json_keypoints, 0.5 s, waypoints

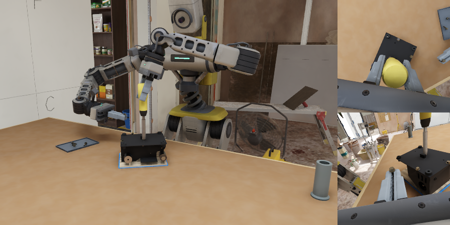R 381 -128 126, -16 97 -16, 99 17 0, 4. L 468 26 239, 26 -23 -94, -65 -76 0, 34. Base. Camera 1280 602 418, -84 -48 -23, -50 87 0
{"right": {"points": [400.8, -244.6, 144.9, 369.5, -129.7, 126.1, 392.7, -125.8, 126.2]}, "left": {"points": [435.9, 53.6, 351.9, 450.1, 5.5, 239.6, 485.3, 46.9, 239.4]}, "base": [0.0, 0.0, 0.000]}

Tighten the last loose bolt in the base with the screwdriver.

{"right": {"points": [401.1, -244.6, 144.6, 371.3, -129.4, 125.9, 391.3, -126.0, 125.9]}, "left": {"points": [436.1, 53.5, 344.1, 453.3, 9.2, 231.7, 482.0, 42.9, 231.5]}, "base": [-0.1, 0.0, 0.000]}
